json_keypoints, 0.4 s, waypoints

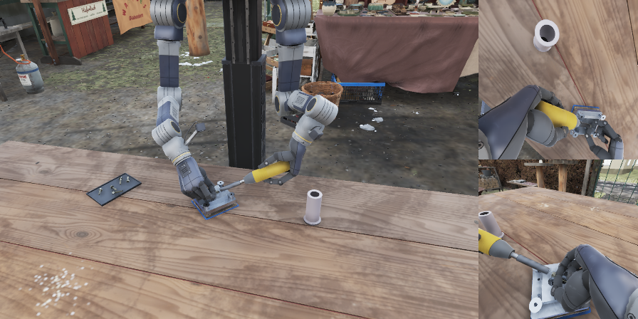R 480 57 35, -19 54 -82, 94 34 0, 0, tips 18 40 106, 19 53 107, 7 45 63, -10 43 56, -22 42 51. L 422 200 100, 26 -90 -35, -13 -39 91, 23, tips 15 -27 124, 24 -66 125, 7 -65 123, -11 -43 56, -21 -42 51. Base. Camera 1216 359 662, -81 -24 -54, -26 96 -4
{"right": {"points": [502.9, -7.3, 133.7, 470.2, 53.9, 35.3, 489.0, 60.7, 35.3], "thumb": [18.5, 40.1, 105.9], "index": [19.3, 52.8, 107.2], "middle": [6.8, 44.5, 63.2], "ring": [-10.0, 43.1, 55.7], "little": [-21.5, 42.0, 50.8]}, "left": {"points": [390.9, 307.6, 142.0, 419.3, 191.1, 119.8, 424.9, 208.1, 80.2], "thumb": [15.5, -26.8, 124.4], "index": [23.5, -65.7, 124.7], "middle": [6.6, -65.0, 122.7], "ring": [-10.7, -42.7, 55.8], "little": [-21.2, -41.7, 51.2]}, "base": [0.0, 0.0, 0.000]}

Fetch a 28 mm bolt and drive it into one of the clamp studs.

{"right": {"points": [501.9, -7.2, 133.1, 469.0, 53.9, 34.7, 488.0, 60.7, 34.6], "thumb": [19.3, 46.0, 102.7], "index": [20.0, 48.4, 104.1], "middle": [6.8, 44.4, 63.7], "ring": [-10.0, 43.2, 55.6], "little": [-21.4, 42.0, 50.7]}, "left": {"points": [394.3, 298.3, 139.2, 423.3, 184.7, 109.9, 427.1, 195.9, 84.1], "thumb": [18.2, -53.8, 115.4], "index": [21.5, -52.5, 120.6], "middle": [5.7, -48.9, 114.4], "ring": [-10.7, -42.7, 55.7], "little": [-21.0, -41.7, 51.1]}}
